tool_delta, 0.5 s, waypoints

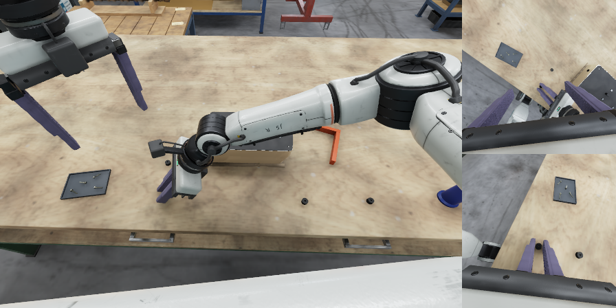R -179 504 230, -57 82 -8, -15 0 99, 19. L -232 284 279, 1 100 1, 71 -2 71, 128. Base. Head -5 55. Camera 1282, 0 82 58, 100 0 0

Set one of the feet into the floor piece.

R505500493500500500491 B500500500
